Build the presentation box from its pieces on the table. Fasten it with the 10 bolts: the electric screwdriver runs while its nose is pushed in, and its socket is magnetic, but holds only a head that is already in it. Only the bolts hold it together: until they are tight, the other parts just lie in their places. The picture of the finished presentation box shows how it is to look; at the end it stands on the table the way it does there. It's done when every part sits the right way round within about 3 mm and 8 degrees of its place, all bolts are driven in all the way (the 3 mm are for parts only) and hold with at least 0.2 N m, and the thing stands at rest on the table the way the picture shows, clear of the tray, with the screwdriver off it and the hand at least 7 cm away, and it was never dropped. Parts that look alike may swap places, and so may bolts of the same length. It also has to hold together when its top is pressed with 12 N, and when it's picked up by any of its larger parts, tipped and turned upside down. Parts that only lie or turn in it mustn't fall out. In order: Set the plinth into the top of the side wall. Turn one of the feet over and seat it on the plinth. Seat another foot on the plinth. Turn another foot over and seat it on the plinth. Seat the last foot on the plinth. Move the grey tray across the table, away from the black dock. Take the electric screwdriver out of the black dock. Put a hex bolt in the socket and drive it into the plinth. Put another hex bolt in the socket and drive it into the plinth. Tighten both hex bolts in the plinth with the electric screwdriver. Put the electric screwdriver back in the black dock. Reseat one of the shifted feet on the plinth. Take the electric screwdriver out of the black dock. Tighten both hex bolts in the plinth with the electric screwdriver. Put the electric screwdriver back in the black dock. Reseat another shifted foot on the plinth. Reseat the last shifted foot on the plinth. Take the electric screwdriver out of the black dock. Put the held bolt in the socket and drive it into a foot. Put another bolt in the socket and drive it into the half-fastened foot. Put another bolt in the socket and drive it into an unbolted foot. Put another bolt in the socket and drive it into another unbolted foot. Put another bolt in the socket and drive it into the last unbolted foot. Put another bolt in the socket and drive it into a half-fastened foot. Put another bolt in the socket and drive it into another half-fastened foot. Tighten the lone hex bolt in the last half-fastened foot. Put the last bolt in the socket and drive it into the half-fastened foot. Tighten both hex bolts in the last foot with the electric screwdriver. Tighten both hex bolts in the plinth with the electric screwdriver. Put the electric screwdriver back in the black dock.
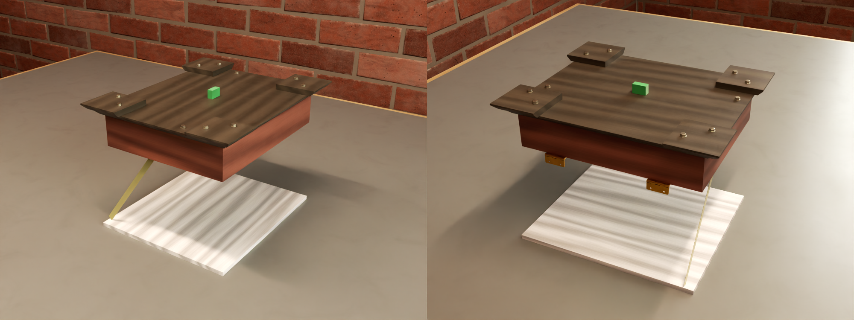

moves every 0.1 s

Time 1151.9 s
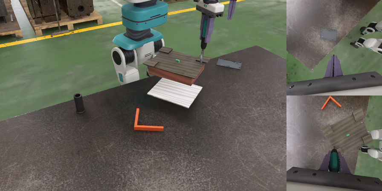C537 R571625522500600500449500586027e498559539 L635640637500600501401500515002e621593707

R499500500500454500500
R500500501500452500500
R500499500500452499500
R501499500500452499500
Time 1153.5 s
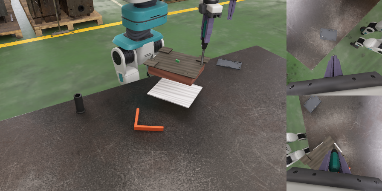C537 R572625521499600500533501406027e499566537 L635640637500600501401500515002e621593707

R500499500500452500500
R500499500500452499500
R500499500500452500500
R500499500500452500500
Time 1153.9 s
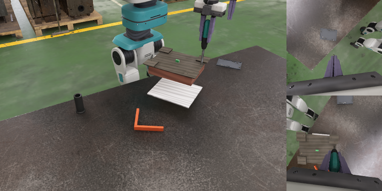C537 R572625521500600500588500453027e499567537 L635640637500600501401500515002e621593707

R500499500500452500500
R499499500500452500500
R499499500500452500500
R500499500500452500500
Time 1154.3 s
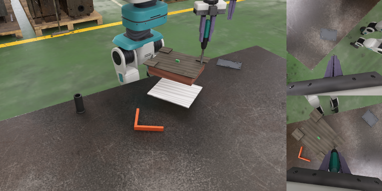C537 R572625521500600500597500524027e499568536 L635640637500600501401500515002e621593707

R500499500500456500500e500498500
R500499501500465500500
R500498501500476500500
R500499500500489500500
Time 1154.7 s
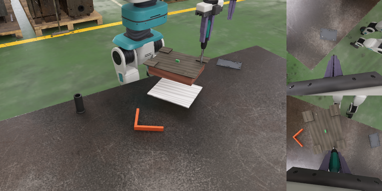C537 R572625522500600500576500565027e499568536 L635640637500600501401500515002e621593707

hold
hold
R500499500500500500500
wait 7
R499500500
hold
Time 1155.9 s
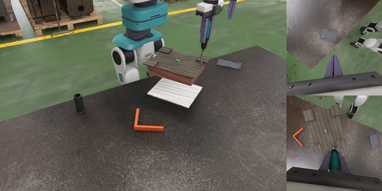C537 R572625522500600500575500566027e499568536 L635640637500600501401500515002e621593707

R500500500
R500500500
hold
R499500500
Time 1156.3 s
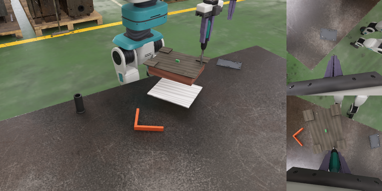C537 R572626522500600500575500566027e499569536 L635640637500600501401500515002e621593707

hold
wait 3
R500500501
R501502501500501500500
R501503501500509500500
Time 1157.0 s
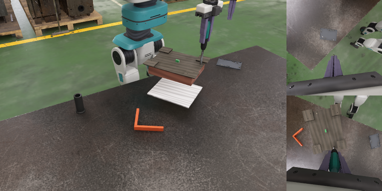C537 R572626522500600500576500565027e499569536 L635640637500600501401500515002e621593707

R500502501500519500500
R499502501500524500500
R499502501501525500500
R499502500501525500500
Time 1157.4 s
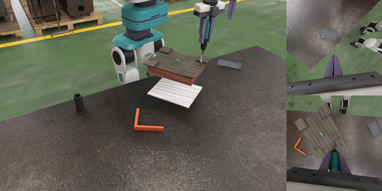C537 R572626522500600499593500537027e498569536 L635640637500600501401500515002e621593707

R498502500501525500500
R499502500501525500500
R499502500501525501500
R500502500500525501500
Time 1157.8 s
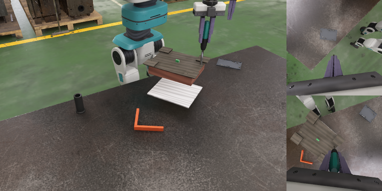C537 R571626521500600500600500499027e498568536 L635640637500600501401500515002e621593707

R500501501500525500500
R499501500500525500500
R499501500500524500500
R499500500500520500500
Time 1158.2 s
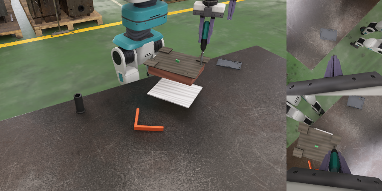C537 R571627521500600500593500462027e498568536 L635640637500600501401500515002e621593707

R499500500500516500500
R499500500500509500500
hold
hold
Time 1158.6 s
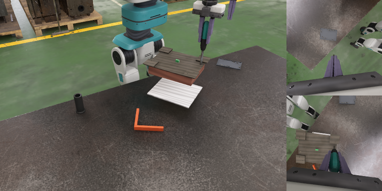C537 R571627521500600500586500449027e497568535 L635640637500600501401500515002e621593707

hold
hold
R499500500500504501500
R499500501500522501500
R499499501500540500500e500495502
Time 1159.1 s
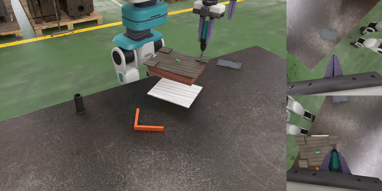C537 R571627521500600499572500430027e497568536 L635640637500600501401500515002e621593707

R499499501501548500500
R499499501501550500500
R500499502500551501500
R500499502500551501500
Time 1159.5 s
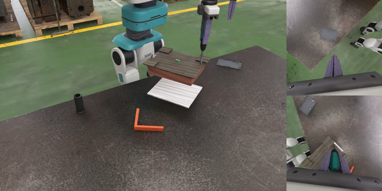C537 R571627522500600500503500400027e497566536 L635640637500600501401500515002e621594707

R500499502500550500500
R500499501500550500500
R500499501501551500500
R500499501500547500500e501494502
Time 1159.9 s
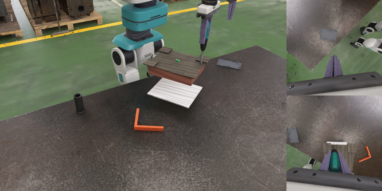C537 R570627522500600500433500426027e497565537 L635640637500600501401500515002e621594707

R500500501500529500500
R500501500
R500502500
hold
R501503501
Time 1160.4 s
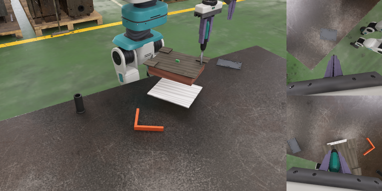C537 R571627522500600500422500438027e497564537 L635640637500600501401500515002e621593707

hold
hold
R500502500
hold
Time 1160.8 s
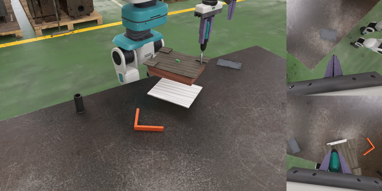C537 R571627522500600500422500438027e498564537 L635640637500600501401500515002e621593707

hold
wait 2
R500503500
R500503500501506500500
R500503500501525500500
